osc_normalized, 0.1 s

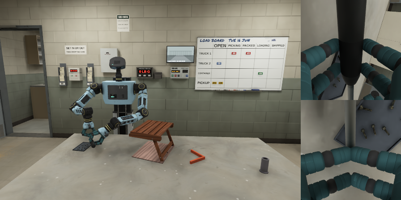R 469 -161 59, 0 1 -100, 50 -87 -1, 0, tips 19 -5 108, 19 4 108, -19 6 108, -19 -5 108. L 586 -89 73, 40 -71 -57, 28 -50 82, 22, tips 19 20 130, 19 -19 130, -19 -19 130, -19 20 130. Base. Camera 1825 425 625, -98 -6 -18, -6 100 0

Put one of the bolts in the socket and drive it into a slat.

[0.000, 0.000, 0.000, 0.000, 0.000, 0.000, 1.00, 0.000, 0.000, 0.000, 0.000, 0.000, 0.000, 0.000, 0.000, 0.000, 0.000, 0.000, 0.000, 0.000, 0.000, 0.000, 0.000, 0.000, 0.000, 0.87, 0.000, 0.000, 0.000, 0.000, 0.000, 0.000, 0.000, 0.000, 0.000, 0.000, 0.000, 0.000, 0.000, 0.000, 0.000]
